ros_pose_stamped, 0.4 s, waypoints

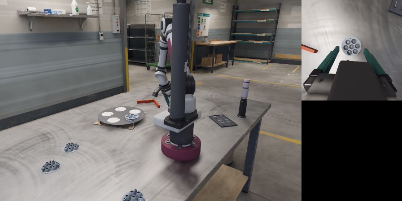R 244 -300 48, -11 -39 -92, -93 36 -4, 80. Camera -425 704 510, 61 -72 -33, -77 -64 -1
pose: {position: {x: 0.2438, y: -0.3001, z: 0.0480}, orientation: {x: 0.550, y: -0.810, z: 0.131, w: 0.157}}
gripper: {position: 0.0800}

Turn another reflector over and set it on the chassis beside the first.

pose: {position: {x: 0.2408, y: -0.3110, z: 0.0514}, orientation: {x: 0.519, y: -0.852, z: 0.043, w: 0.054}}
